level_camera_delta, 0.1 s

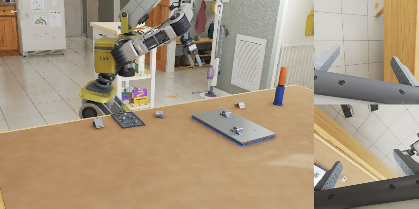R 160 231 1745, 0 100 0, 7 0 100, 110. L 252 428 1948, 45 89 -4, 28 -19 -94, 110. Base. Camera 1285, 2 34 94, 100 -4 0

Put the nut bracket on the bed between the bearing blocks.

R506502495498503499500
